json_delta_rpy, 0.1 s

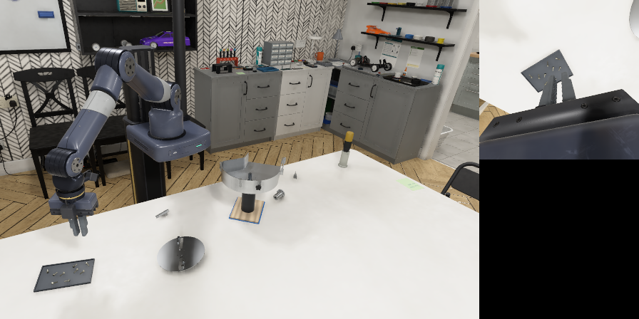R 400 -487 140, 0 0 -100, 64 77 1, 12. Base. Camera 1225 -650 776, -65 61 -46, 66 75 5

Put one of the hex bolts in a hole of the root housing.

{"arm": {"position": {"x": 5.2, "y": -10.1, "z": -7.1}, "rotation": {"roll": 0.0, "pitch": 0.0, "yaw": 2.7}}}
